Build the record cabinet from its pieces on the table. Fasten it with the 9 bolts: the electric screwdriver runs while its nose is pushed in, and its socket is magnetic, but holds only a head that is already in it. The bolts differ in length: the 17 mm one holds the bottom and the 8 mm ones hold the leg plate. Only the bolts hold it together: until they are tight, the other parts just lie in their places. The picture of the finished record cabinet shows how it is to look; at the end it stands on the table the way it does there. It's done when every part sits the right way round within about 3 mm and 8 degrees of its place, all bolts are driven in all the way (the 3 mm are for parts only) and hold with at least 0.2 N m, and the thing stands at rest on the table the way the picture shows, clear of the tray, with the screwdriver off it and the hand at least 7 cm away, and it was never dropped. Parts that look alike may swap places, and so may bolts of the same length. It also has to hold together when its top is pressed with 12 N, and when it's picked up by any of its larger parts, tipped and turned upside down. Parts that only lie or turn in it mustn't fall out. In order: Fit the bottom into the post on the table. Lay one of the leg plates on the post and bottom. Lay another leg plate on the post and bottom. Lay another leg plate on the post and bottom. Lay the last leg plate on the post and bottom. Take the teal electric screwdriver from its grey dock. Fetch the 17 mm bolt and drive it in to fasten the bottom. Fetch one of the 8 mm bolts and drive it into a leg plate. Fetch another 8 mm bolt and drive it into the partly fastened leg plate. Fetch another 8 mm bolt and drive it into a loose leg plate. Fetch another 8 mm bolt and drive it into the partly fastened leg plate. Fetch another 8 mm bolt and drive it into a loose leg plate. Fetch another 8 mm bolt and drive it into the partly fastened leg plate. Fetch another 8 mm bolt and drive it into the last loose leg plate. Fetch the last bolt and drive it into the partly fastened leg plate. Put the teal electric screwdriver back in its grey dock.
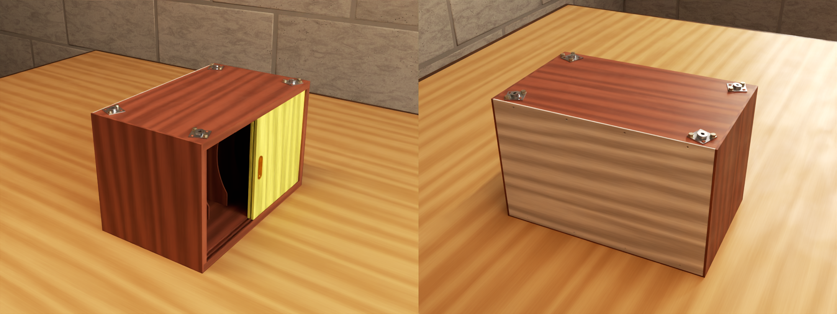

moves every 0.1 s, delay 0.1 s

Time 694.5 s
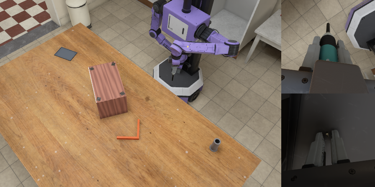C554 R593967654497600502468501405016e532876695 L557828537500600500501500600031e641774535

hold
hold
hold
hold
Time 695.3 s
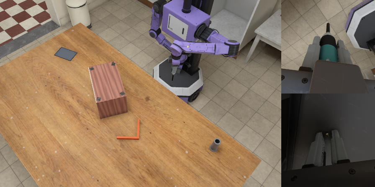C554 R593967654497600502468501405016e532876695 L557828537500600500501500600031e641774535

hold
hold
hold
hold
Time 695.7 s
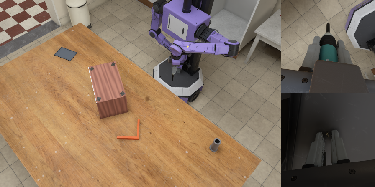C554 R593967654497600502468501405016e532876695 L557828537500600500501500600031e641774535

R500500500500500500497
R500500500500500500496
hold
R500499500500500500497
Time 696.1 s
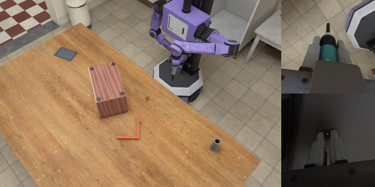C554 R593967654497600502468501405012e532876695 L557828537500600500501500600031e641774535

hold
R500500500500500500497
hold
R499503501
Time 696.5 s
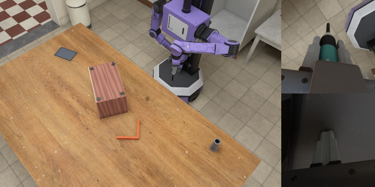C554 R593966654497600502468501405000e532876695 L557828537500600500501500600031e641774535

hold
hold
hold
hold
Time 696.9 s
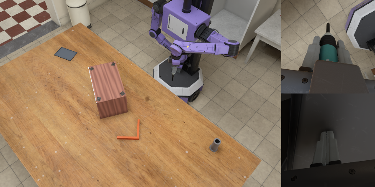C554 R593966654497600502468501405000e532876695 L557828537500600500501500600031e641774535

hold
hold
hold
hold
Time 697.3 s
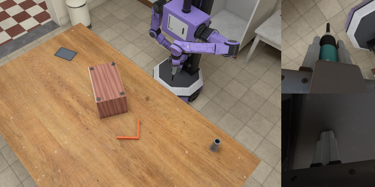C554 R593967654497600502468501405000e532876695 L557828537500600500501500600031e641774535

hold
hold
hold
hold
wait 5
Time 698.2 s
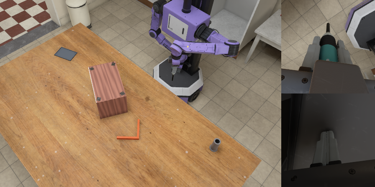C554 R593967654497600502468501405000e532876695 L557828537500600500501500600031e641774535

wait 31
R498501500
R498500500
R498498500
R499496500500503501500e501500504
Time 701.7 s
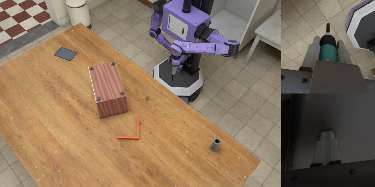C554 R593966654497600502468501405000e531876695 L557828537500600500501500600031e641774535

R500495501500511500500
R501494501499521500518
R502495502499534500500e510498517
R503496502499545500500
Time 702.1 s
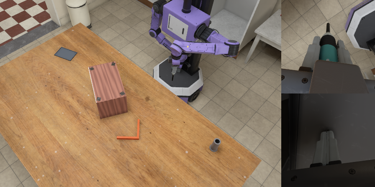C554 R593965654497600502459501409001e532876697 L557828537500600500501500600031e641774535

R503497503499553500500e519497523
R503497502499556500500
R503497502500557500500e521496522
R504497501500557500500
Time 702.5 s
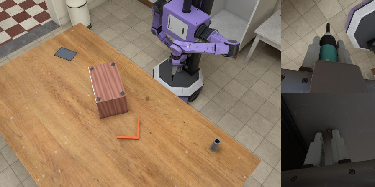C554 R594964655498600503417500444018e537875704 L557828537500600500501500600031e641774535

R504497501500556500500e523494519
R504497500500553500500
R503498500500543500500
R502499499500531501500
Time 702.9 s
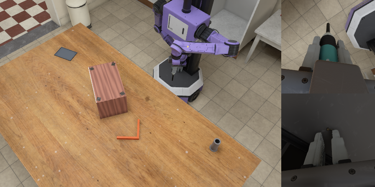C554 R595963655501600504401500511018e545873711 L557828537500600500501500600031e641774535

R501499500500518501500
hold
hold
hold
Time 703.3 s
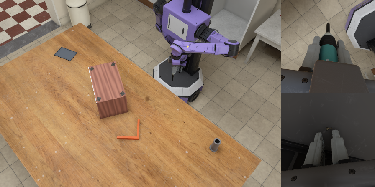C554 R596962654501600503405499532018e547873712 L557828537500600500501500600031e641774535

hold
hold
hold
hold
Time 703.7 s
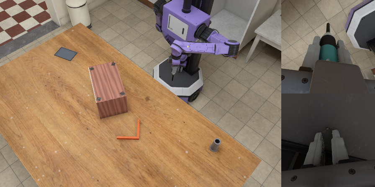C554 R596962654500600503405499532018e547873712 L557828537500600500501500600031e641774535

hold
hold
hold
hold
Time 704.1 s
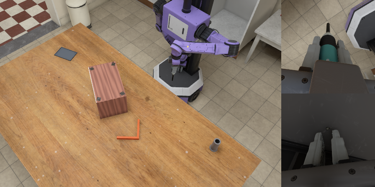C554 R596962654500600503405499532018e547873712 L557828537500600500501500600031e641774535

hold
hold
hold
hold
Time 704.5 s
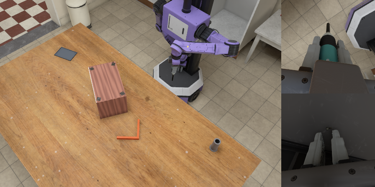C554 R596962654500600503405499532018e547873712 L557828537500600500501500600031e641774535

hold
hold
hold
hold
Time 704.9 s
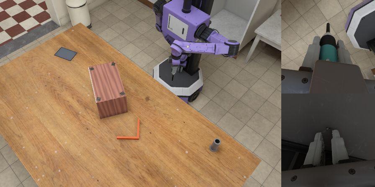C554 R596962654500600503405499532018e547873712 L557828537500600500501500600031e641774535

hold
hold
hold
hold
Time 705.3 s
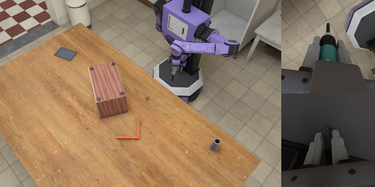C554 R596962654500600503405499532018e547873712 L557828537500600500501500600031e641774535

hold
hold
hold
hold
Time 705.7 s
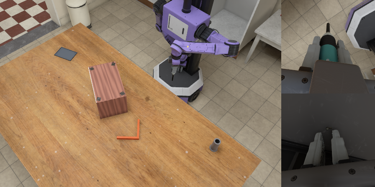C554 R596962654500600503405499532018e547873712 L557828537500600500501500600031e641774535

hold
hold
hold
hold
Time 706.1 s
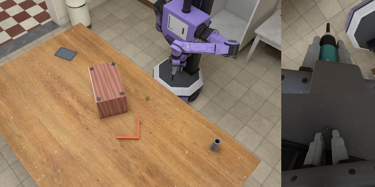C554 R596962654500600503405499532018e547873712 L557828537500600500501500600031e641774535

hold
hold
hold
hold
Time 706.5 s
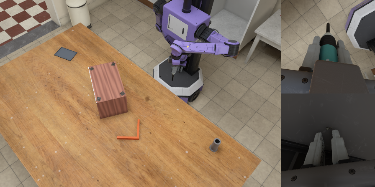C554 R596962654500600503405499532018e547873712 L557828537500600500501500600031e641774535

hold
hold
hold
hold
hold
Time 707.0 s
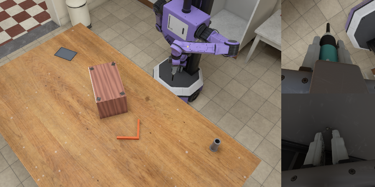C554 R596962654500600503405499532018e547873712 L557828537500600500501500600031e641774535

hold
hold
hold
hold
hold
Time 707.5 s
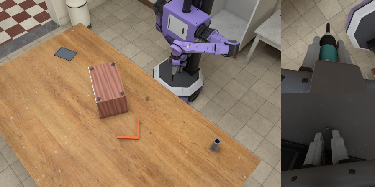C554 R596962654500600503405499532018e547873712 L557828537500600500501500600031e641774535

hold
R500501500500501500500
R500503500500502500500
R500505499499504500500
R500508499499506500500e507499501
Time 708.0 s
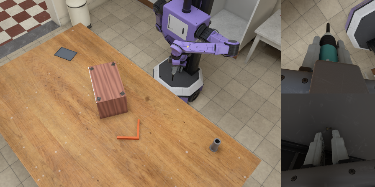C554 R596963654500600503406499533018e547873712 L557828537500600500501500600031e641774535

R500508499499507500500
R500508499499506500500
R500506499
R500504499
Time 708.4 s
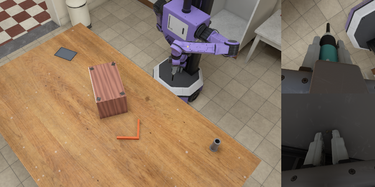C554 R596966654501600502408500540018e549873712 L557828537500600500501500600031e641774535

R500503500500501500500
R500502500
R500502500
hold
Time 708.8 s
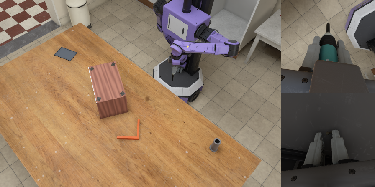C554 R596967654501600502409500541018e549873712 L557828537500600500501500600031e641774535

R500501500
hold
hold
hold
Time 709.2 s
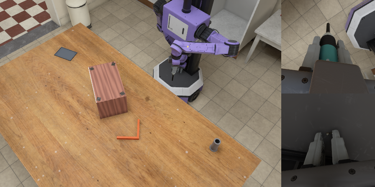C554 R596967654501600502409500541018e549873711 L557828537500600500501500600031e641774535

hold
hold
hold
hold
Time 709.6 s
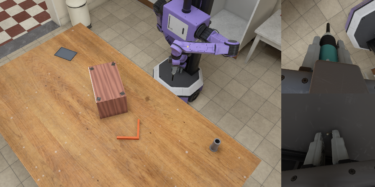C554 R596967654501600502409500541018e550873711 L557828537500600500501500600031e641774535

hold
hold
hold
hold
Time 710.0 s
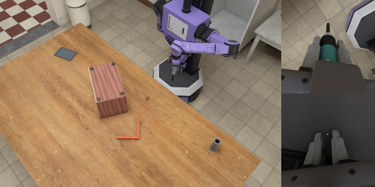C554 R596967654501600502409500541018e550873711 L557828537500600500501500600031e641774535

hold
hold
hold
hold
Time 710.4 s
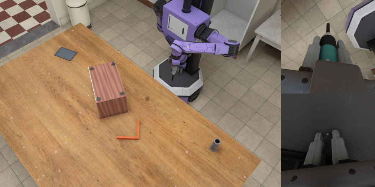C554 R596967654501600502409500541018e549873711 L557828537500600500501500600031e641774535

hold
hold
hold
hold
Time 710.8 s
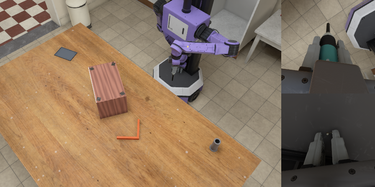C554 R596967654501600502409500541018e549873711 L557828537500600500501500600031e641774535

R500500500500500500497
R500500500500500500496
hold
R500500500500500500497
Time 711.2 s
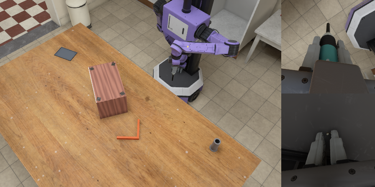C554 R596967654501600502409500541014e550873711 L557828537500600500501500600031e641774535

hold
R500500500500500500497
hold
R500500500500500500497
